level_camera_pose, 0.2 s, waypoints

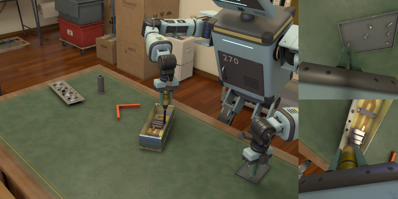R 95 774 1382, 1 100 -3, -95 0 -30, 32. L 435 878 1005, 0 100 0, 90 0 43, 8. Base. Camera 918, 1 48 88, 100 -2 0
R524693596501600497405500470032 L609720501500600500590500543008 B500500500

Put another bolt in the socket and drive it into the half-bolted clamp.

R523695596501600498405500470000 L609720501500600500590500543018
